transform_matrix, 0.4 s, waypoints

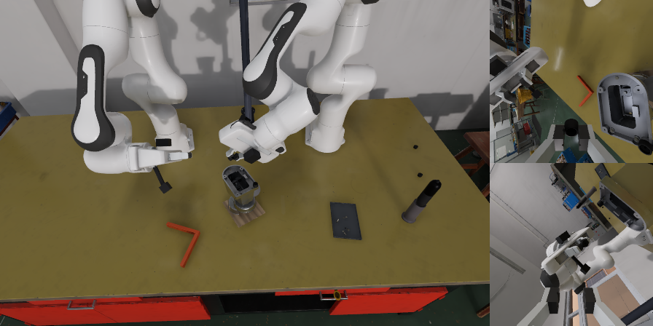R 430 -191 333, 0 100 0, -71 0 -70, 27. L 417 -51 311, 0 -76 -65, -22 63 -74, 15. Camera 969 -6 884, -67 -2 -74, 2 100 -4
right matrix: 0.704 -0.710 0.001 0.430 -0.001 0.000 1.000 -0.191 -0.710 -0.704 -0.001 0.333; gripper: 0.027
left matrix: -0.975 -0.221 0.002 0.417 -0.145 0.634 -0.760 -0.051 0.167 -0.741 -0.650 0.311; gripper: 0.015

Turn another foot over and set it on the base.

right matrix: 0.938 -0.348 0.001 0.429 -0.001 0.002 1.000 -0.218 -0.348 -0.938 0.001 0.333
left matrix: -0.940 -0.342 0.009 0.400 -0.314 0.852 -0.420 -0.043 0.136 -0.397 -0.908 0.285; gripper: 0.000
